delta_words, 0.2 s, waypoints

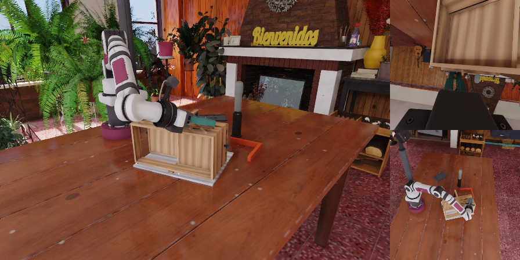R 40 222 637, 76 34 55, -59 1 80, 6. Camera 395, 0 36 93, 100 1 0

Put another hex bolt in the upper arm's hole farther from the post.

R tipleft 1 open 8
